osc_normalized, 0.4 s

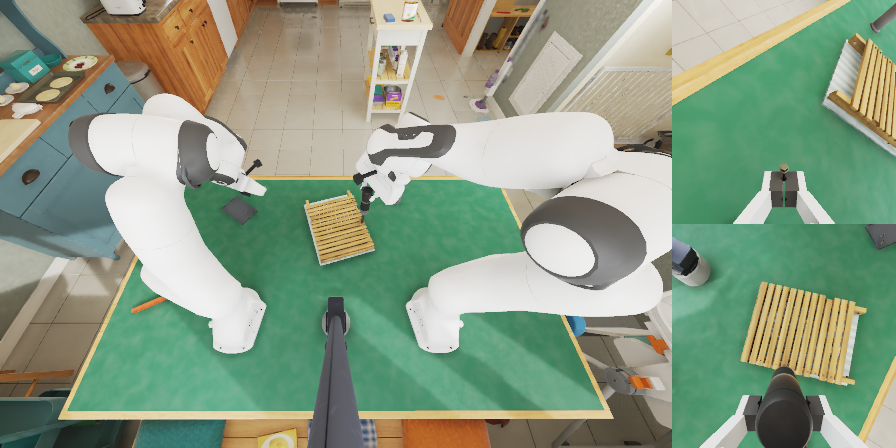R 402 -115 1021, -23 40 -89, 87 49 0, 36. L 545 329 866, 18 -63 -76, -67 -64 37, 2. Head 0 60. Camera -94 0 1656, 50 0 -87, 0 -100 0

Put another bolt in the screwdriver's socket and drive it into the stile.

[-0.004, -0.001, -0.005, 0.000, 0.000, 0.000, 0.34, 0.113, -0.489, 0.155, -0.392, -0.461, -0.278, 1.00, 0.000, 0.000]
